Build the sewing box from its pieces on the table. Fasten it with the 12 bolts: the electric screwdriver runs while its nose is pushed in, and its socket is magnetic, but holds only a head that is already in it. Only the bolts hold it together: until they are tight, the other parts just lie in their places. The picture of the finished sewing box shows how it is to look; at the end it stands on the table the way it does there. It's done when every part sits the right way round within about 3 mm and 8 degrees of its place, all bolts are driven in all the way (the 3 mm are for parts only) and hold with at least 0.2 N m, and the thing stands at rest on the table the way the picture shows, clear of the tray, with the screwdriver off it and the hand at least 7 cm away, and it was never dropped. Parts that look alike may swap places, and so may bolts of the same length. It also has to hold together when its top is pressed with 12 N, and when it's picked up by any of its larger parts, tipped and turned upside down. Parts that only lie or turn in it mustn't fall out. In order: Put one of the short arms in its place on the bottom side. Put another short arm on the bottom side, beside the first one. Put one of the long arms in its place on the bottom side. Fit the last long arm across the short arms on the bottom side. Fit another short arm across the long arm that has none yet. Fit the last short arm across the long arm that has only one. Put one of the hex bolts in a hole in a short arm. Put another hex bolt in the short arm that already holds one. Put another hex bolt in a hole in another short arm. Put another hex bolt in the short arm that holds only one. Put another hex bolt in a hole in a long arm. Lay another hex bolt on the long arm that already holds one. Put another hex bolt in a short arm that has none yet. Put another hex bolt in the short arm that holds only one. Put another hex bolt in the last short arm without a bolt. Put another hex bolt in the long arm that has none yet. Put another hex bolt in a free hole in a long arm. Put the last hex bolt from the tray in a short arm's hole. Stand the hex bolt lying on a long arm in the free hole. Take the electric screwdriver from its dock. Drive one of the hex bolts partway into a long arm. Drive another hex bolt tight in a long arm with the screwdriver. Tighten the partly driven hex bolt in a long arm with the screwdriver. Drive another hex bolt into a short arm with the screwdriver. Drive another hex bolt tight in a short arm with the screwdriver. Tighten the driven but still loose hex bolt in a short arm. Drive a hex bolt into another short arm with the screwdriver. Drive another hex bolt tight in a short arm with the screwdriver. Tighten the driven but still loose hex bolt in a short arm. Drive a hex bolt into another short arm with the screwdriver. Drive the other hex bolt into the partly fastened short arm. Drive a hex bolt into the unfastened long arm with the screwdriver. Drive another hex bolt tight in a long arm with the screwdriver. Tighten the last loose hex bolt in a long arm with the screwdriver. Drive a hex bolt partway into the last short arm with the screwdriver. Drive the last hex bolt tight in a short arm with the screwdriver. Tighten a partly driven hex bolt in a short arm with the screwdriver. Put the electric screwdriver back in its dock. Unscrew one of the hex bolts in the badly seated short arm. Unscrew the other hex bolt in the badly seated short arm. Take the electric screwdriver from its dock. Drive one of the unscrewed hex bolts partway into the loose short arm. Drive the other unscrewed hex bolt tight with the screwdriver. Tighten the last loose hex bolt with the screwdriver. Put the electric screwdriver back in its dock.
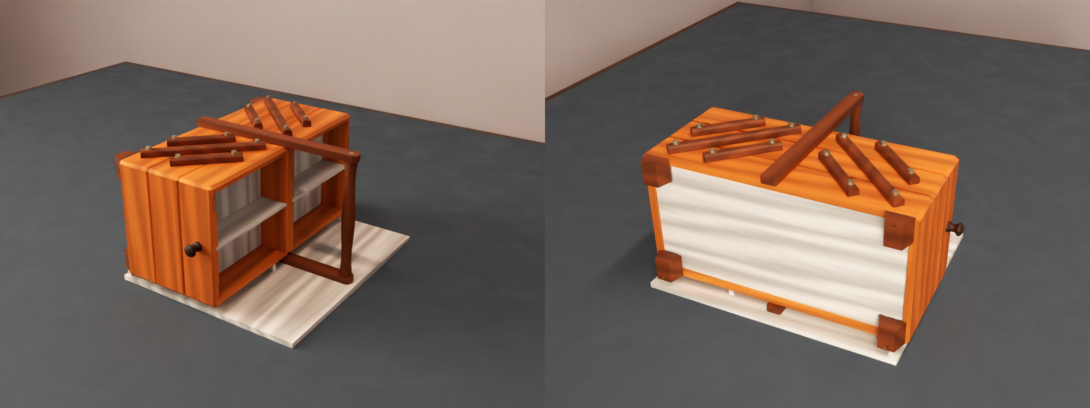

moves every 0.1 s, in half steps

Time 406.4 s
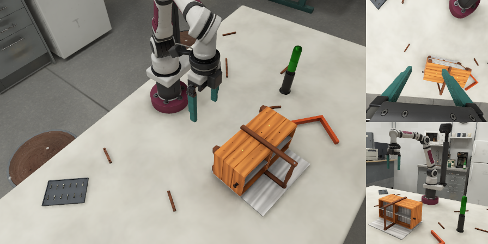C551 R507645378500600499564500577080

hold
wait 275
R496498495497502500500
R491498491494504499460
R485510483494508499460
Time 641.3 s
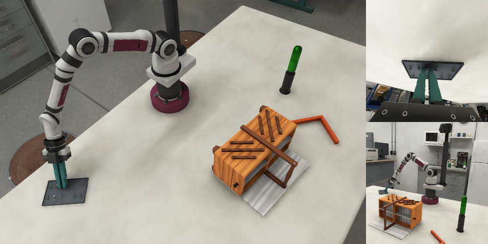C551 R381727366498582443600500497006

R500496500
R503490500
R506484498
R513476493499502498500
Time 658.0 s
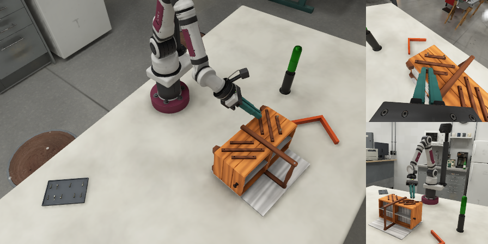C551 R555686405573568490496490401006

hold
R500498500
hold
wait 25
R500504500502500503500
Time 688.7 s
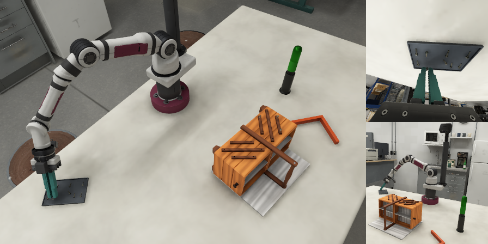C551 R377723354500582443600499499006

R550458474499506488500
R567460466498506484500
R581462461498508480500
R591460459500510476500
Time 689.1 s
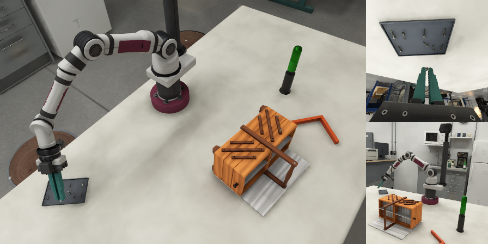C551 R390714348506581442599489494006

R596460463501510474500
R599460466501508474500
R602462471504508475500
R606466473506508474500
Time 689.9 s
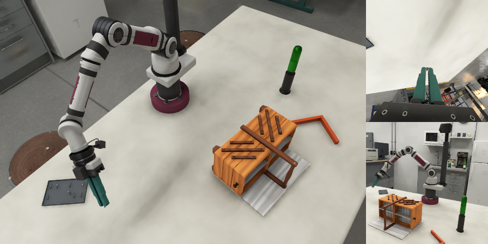C551 R431700336524579444588458478006

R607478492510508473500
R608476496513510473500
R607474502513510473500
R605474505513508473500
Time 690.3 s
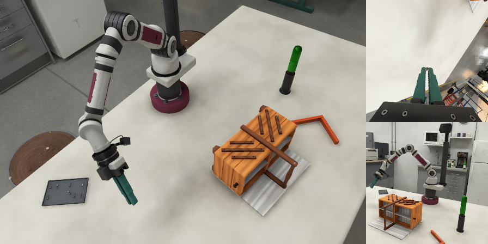C551 R456695335536578449575443466006

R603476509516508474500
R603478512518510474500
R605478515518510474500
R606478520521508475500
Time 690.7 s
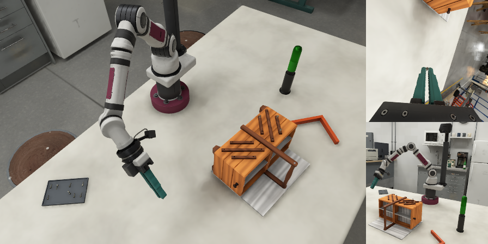C551 R476690337545577454563437455006

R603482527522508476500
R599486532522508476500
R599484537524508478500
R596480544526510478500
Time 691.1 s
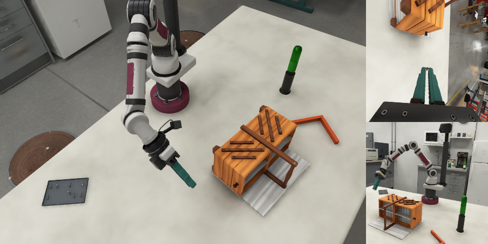C551 R500686344555575464547436439006

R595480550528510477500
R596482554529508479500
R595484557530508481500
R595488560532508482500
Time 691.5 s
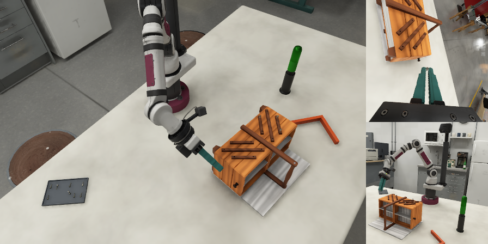C551 R520682355563573475533445423006

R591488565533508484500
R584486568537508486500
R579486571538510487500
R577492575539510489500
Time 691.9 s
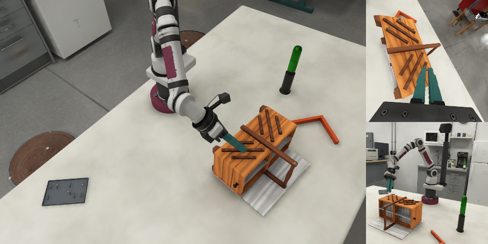C551 R538679370569572488522464410006

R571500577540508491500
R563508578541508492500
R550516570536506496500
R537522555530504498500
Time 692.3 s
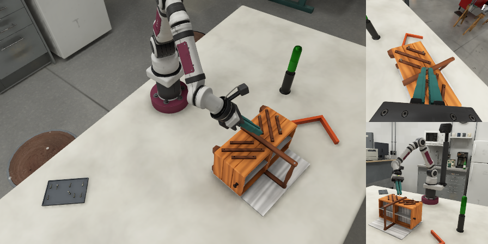C551 R552681385572570503515489402006

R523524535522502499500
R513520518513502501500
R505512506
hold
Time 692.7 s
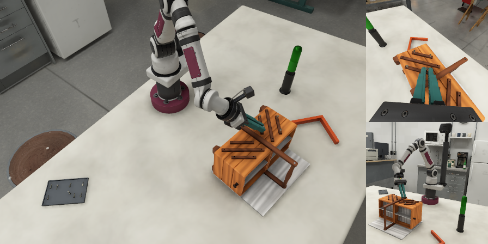C551 R555685390571569510513500401006

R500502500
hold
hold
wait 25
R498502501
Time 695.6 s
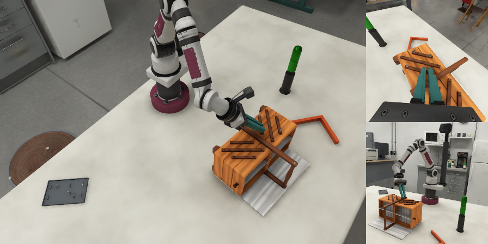C551 R555685390571569510513500401006

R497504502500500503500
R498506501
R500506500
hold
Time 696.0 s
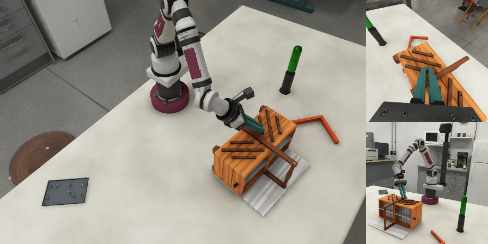C551 R555686391571570509513500401006

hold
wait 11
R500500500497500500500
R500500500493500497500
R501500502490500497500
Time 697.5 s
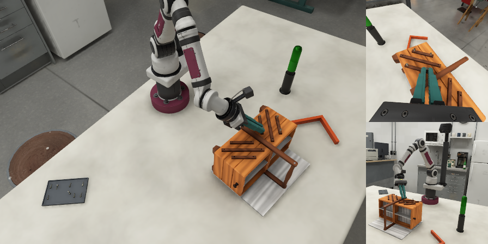C551 R555686391571570507513497401006

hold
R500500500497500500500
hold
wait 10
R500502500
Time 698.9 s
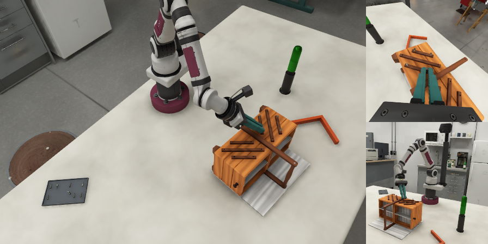C551 R555686391572569506513494401006

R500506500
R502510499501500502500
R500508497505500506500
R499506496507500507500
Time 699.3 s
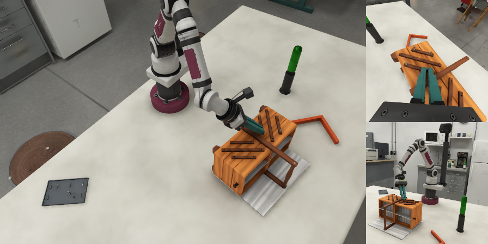C551 R555688390570571507513496401006

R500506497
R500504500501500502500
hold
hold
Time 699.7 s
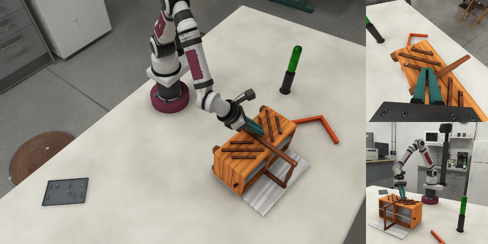C551 R555688390569572508514498401006

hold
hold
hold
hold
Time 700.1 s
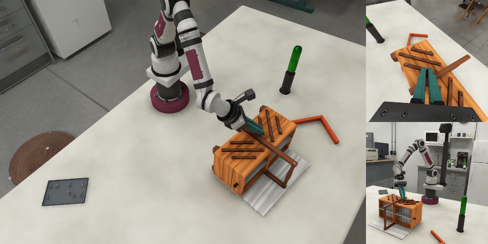C551 R555688390569572508514498401006

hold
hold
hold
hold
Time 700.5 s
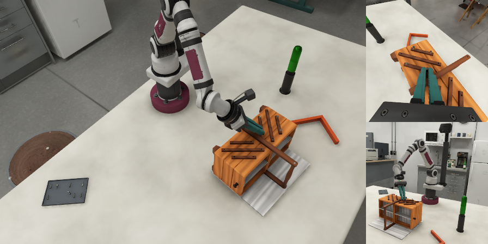C551 R555688390569572508514498401006

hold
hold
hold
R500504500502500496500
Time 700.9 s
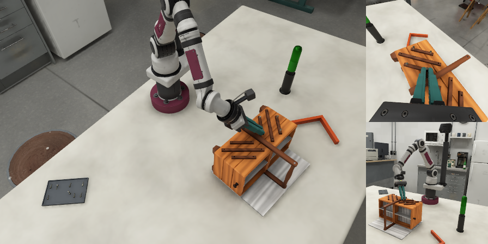C551 R555688390569572508514498401006

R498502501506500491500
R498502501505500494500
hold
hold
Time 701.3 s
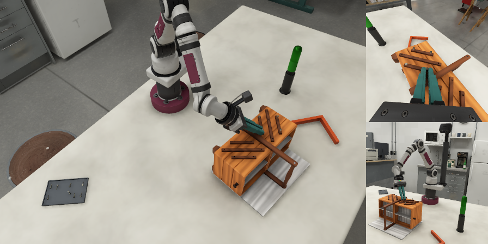C551 R555688390572568510514501401006

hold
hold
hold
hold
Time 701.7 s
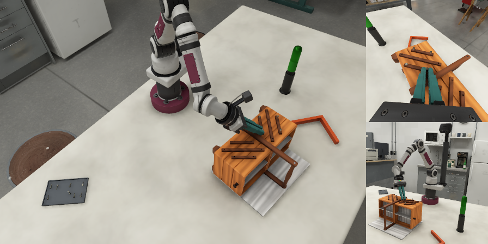C551 R555688390572568510513501401006

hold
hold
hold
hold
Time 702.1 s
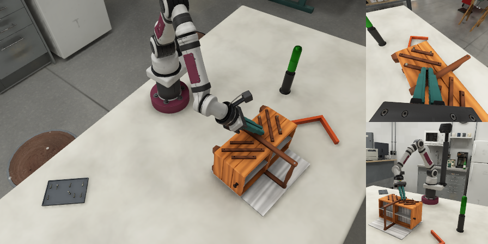C551 R555688390572568510513501401006

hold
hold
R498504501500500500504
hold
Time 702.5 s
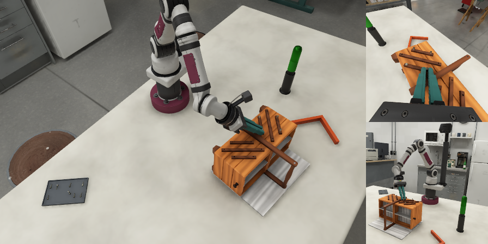C551 R555688390573568510513500401006

hold
R500502500
hold
hold
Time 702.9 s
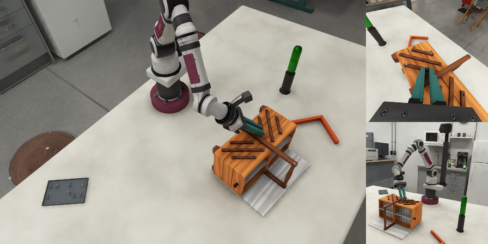C551 R555689390572568510513501401010

hold
hold
hold
hold
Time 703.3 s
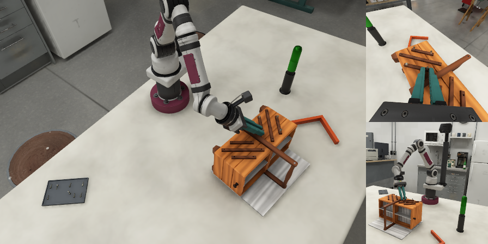C551 R555689390572568510514501401010

hold
hold
hold
hold
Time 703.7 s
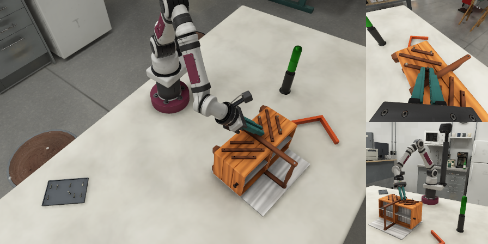C551 R555689390572568510513501401010

hold
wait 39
R500498500
R499494498
R499486498
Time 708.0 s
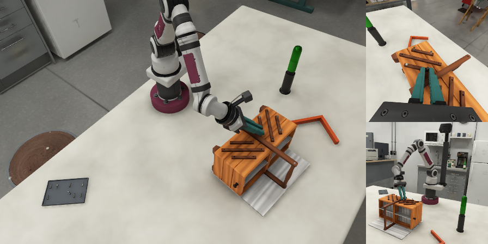C551 R555688390572568510513501401010

R498480497
R492474489492498499500
R485472479484496499500
R469472461476496500500
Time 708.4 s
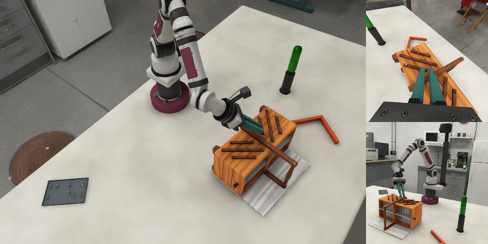C551 R553683388572569507515495401010

R453474442467494502500
R439482433461492504500
R430492427459492505500
R423500425459492508500
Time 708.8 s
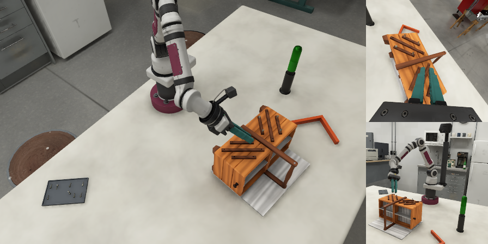C551 R540679374571570493520469407010

R417506422461492511500
R412510426463492514500
R409514432465492516500
R408516438466492517500
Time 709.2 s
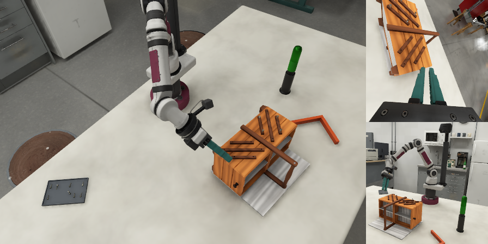C551 R522680359566571478530448420010

R407516444467492519500
R404516449470492519500
R402514453471492521500
R396516459472492523500
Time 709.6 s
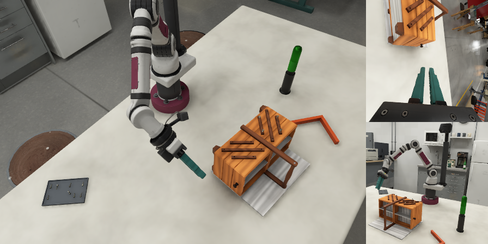C551 R502683348559573466543436436010

R392520467472492523500
R391522472475492523500
R390522474479492525500
R390522481480492527500
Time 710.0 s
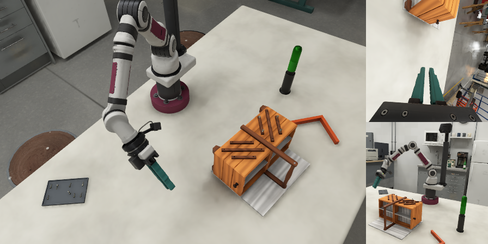C551 R479687341550575456557434452010

R396524489480492527500
R395522492480492527500
R395522492483492527500
R394524497486492528500
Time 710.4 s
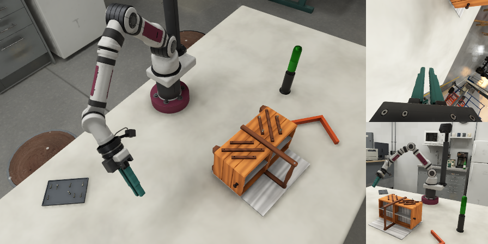C551 R457692339539576449572440465010

R394526503486492528500
R394526510488492528500
R393524516489490530500
R390522522491490529500
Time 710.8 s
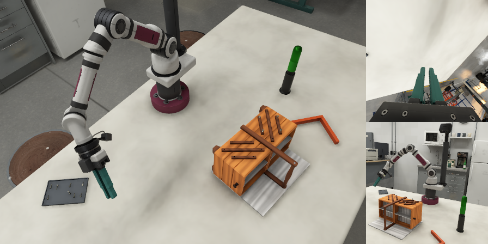C551 R434697341528578444585452476010

R389522524493492527500
R391526527493492527500
R397530532494490529500
R401532537497490530500
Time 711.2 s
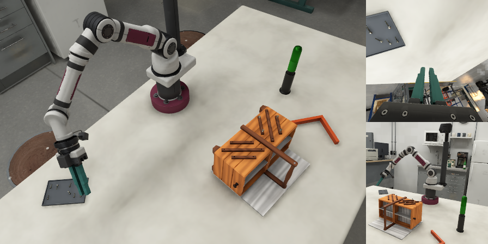C551 R411702347517579441594469486010

R400532540498492528500
R402534546499492526500
R406536551500492524500
R413542553502492523500
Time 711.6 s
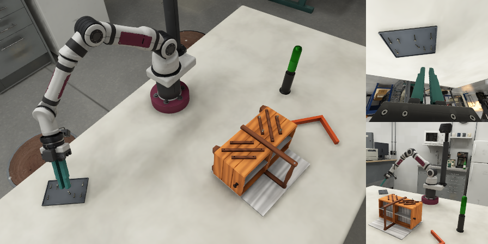C551 R391709357507580441599486493010

R420546550504492522500
R434548542504492519500
R450546534503494515500
R471536521
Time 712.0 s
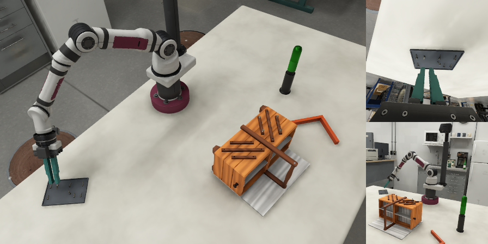C551 R377718365501582442600498499010

R487524509502500503500
R495512504
hold
hold
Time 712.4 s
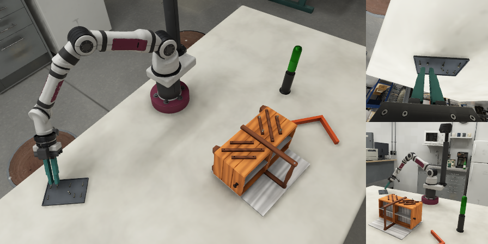C551 R375722367499582443600500499010

hold
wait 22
R500502500
R500506497
R501512494
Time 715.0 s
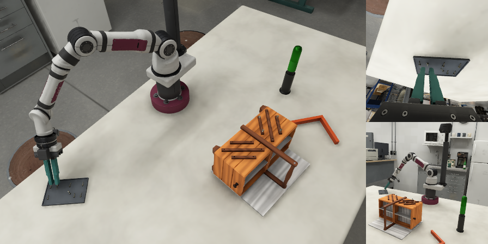C551 R375723366499582443600500499010

R501518494
R502522496
R502518499
R498510501
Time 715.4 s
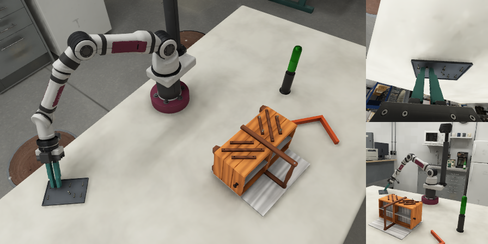C551 R375727366499582443600500499010

R498504501
R500502500
R500502500500500500496
R500500500
hold
